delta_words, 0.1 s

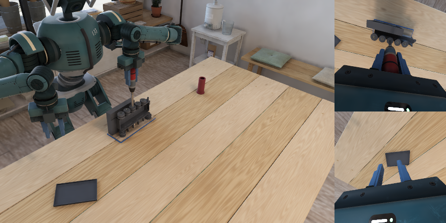R -351 622 694, 0 100 0, 95 0 32, 36. L -125 585 996, -2 100 1, 62 1 78, 31. Base. Camera 850, 3 60 80, 100 -4 0

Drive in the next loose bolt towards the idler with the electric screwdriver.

R right 0 L left 1 down 2 tipaway 0 close 31 B500500500
